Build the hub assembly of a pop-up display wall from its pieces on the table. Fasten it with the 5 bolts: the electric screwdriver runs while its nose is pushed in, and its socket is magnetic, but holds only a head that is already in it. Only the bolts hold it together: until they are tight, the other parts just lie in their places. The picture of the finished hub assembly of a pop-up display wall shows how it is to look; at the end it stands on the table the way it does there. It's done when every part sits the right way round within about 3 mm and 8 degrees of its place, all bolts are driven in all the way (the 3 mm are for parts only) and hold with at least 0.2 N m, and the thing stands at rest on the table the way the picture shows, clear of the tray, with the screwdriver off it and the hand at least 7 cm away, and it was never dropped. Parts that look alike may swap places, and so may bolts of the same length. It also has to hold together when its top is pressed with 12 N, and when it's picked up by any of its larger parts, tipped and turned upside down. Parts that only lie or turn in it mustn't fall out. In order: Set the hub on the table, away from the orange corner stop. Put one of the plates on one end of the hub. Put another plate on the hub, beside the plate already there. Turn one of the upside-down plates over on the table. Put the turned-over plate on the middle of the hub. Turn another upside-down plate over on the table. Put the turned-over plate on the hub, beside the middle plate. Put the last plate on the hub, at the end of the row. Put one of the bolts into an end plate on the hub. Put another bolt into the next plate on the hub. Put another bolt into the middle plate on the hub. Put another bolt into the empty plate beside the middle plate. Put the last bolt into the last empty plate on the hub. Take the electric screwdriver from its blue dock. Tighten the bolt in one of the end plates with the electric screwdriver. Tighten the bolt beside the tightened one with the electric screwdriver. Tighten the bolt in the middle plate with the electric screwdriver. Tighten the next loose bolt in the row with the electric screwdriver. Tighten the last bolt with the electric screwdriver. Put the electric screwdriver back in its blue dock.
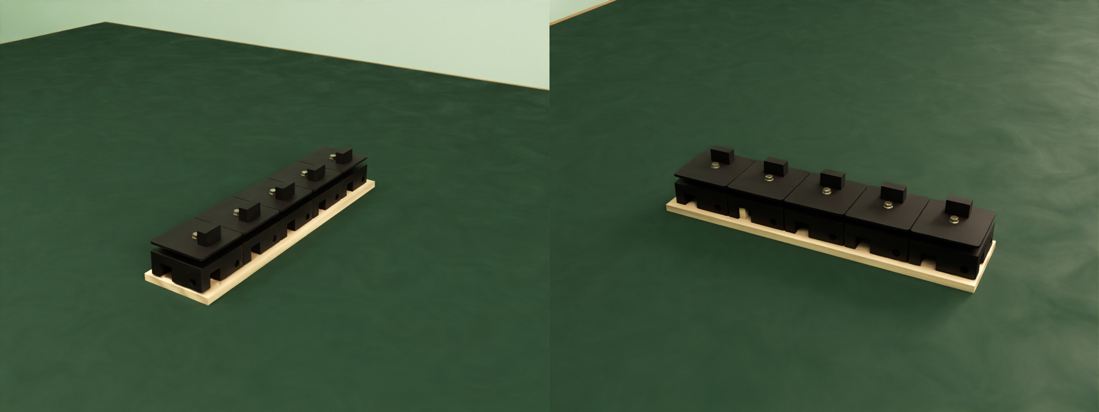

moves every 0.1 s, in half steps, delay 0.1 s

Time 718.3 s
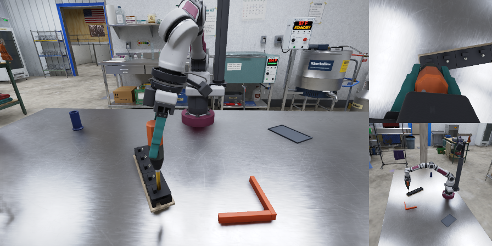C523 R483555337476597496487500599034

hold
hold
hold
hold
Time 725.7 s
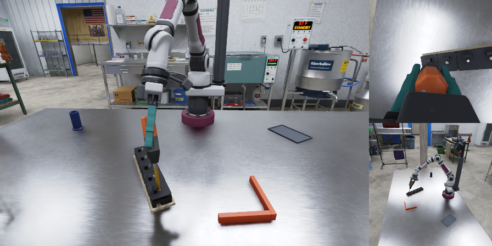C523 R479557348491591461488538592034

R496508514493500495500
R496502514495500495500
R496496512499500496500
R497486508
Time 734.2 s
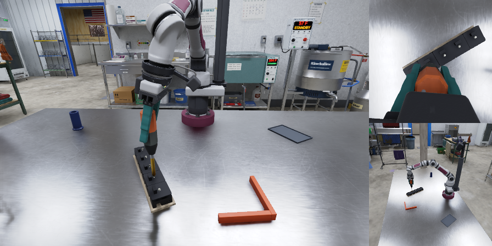C523 R478552350477597505523500597034

hold
R502500500
hold
R500502498
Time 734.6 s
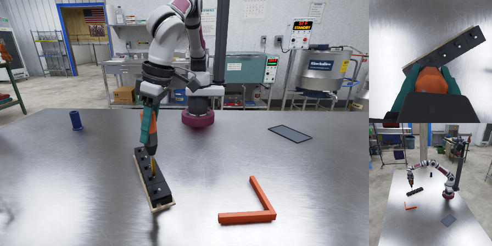C523 R478553350477597505523500597034

hold
R501502496
hold
hold
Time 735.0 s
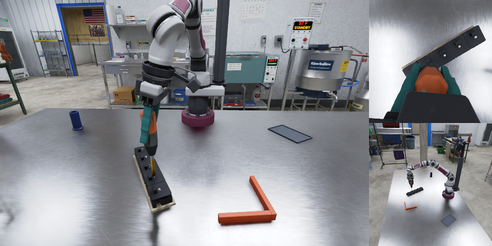C523 R478553350477597506523500597034

R500504498
hold
hold
hold
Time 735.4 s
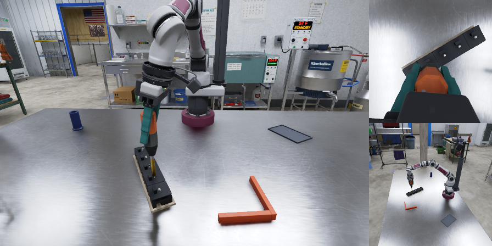C523 R478553350477597506523499597034

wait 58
R500502500
R500500502
R500496502498498500500
R500496500498492500500
R500494498500488500500
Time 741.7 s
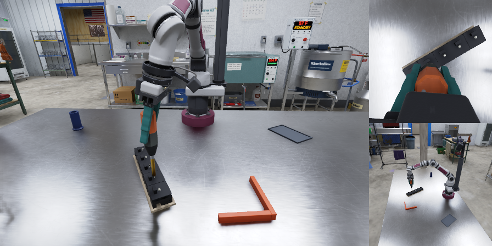C523 R478553350477597505522500598034

R500494498500482500500
R500494498500478500500
R500494498500478500500
R500492498500478500500
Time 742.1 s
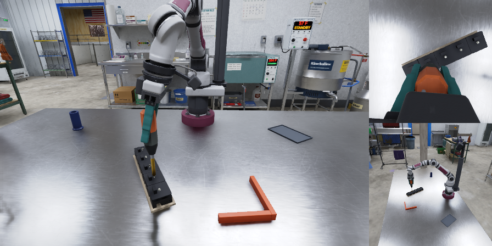C523 R478552350477597502510501600034

R500494500500476500500
R500494498500476500500
R500494498500482500500
R498494500500488500500
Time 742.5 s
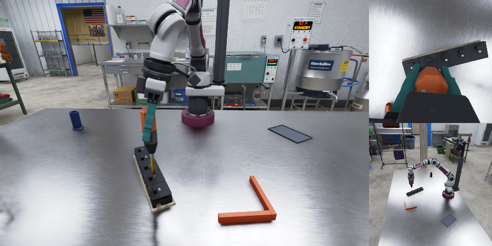C523 R478551349477597498492501600034

R498494500500492500500
R500494500
hold
hold
